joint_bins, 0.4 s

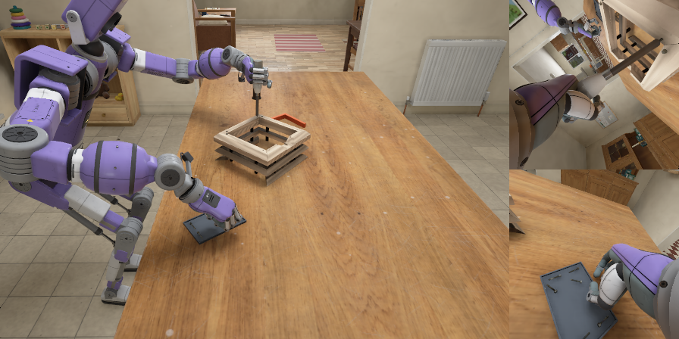R joints 102 83 -83 96 76 -39 42, 538 -427 27, 4 26 -96, 96 -29 -4, 3, tips 17 34 107, 18 60 107, 6 44 74, -10 40 66. L joints 93 34 -45 90 94 -32 -119, 701 38 259, 94 -32 -6, 32 94 5, 0, tips 35 -64 103, 20 -37 69, 6 -36 68, -9 -32 64. Torso joints 305. Base. Camera 604 -1086 638, 2 83 -56, 100 -2 1

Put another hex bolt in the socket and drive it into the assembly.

128 128 128 128 128 128 128 8 128 128 128 128 128 128 128 128 128 128 128 128 126 127 129 127 129 129 125 0 128 127 128 128 128 128 128 128 128 128 128 128 128 128 128 128
